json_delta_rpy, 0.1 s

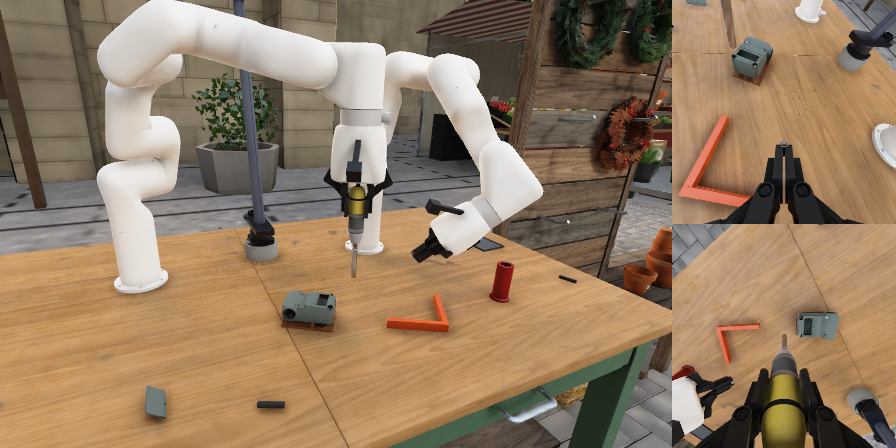R 439 95 278, -1 1 -100, -53 -85 0, 31. L 414 290 136, -38 -66 -65, -92 29 25, 2. Camera 1054 -230 480, -86 39 -33, 41 91 3

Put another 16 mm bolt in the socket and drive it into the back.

{"right": {"grip": 0.01}, "left": {"position": {"x": 7.7, "y": -20.7, "z": -4.8}, "rotation": {"roll": -5.2, "pitch": 0.1, "yaw": -2.0}, "grip": 0.00}}
